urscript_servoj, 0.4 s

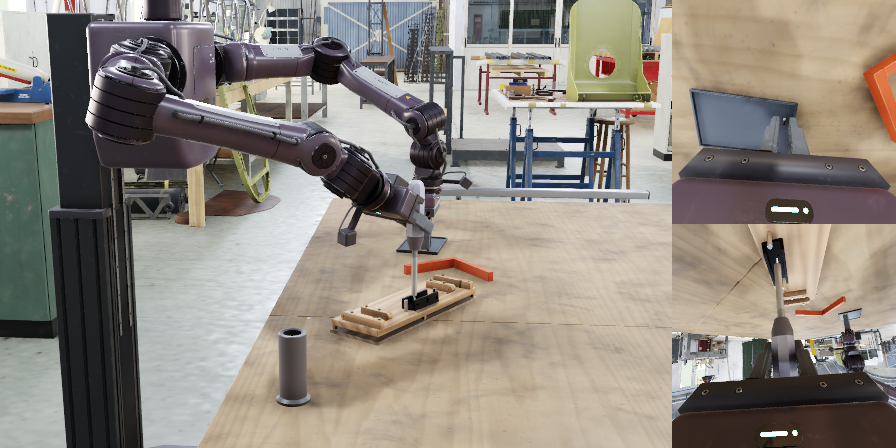R joints 74 77 -91 111 -21 9 72, 553 -199 933, 54 65 -54, -77 64 0, 29. L joints 93 34 -121 70 -62 12 -58, 570 268 783, 0 0 -100, -13 -99 0, 13. Torso joints 687. Base. Camera 560 -1653 1265, -10 97 -22, 99 10 0
servoj([1.2914, 1.3512, -1.5929, 1.9416, -0.3584, 0.1616, 1.2653]) # right
rq_move(187) # right
servoj([1.6248, 0.5869, -2.1195, 1.2249, -1.0893, 0.2093, -1.0207]) # left
rq_move(225) # left
set_torso([0.687])
set_base([0.000, 0.000, 0.0000])

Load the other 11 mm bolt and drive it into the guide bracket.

servoj([1.2827, 1.3491, -1.5955, 1.9411, -0.3487, 0.1588, 1.2606]) # right
rq_move(255) # right
servoj([1.6168, 0.5804, -2.1236, 1.2149, -1.0823, 0.2110, -1.0331]) # left
rq_move(239) # left
set_base([0.000, 0.000, 0.0002])
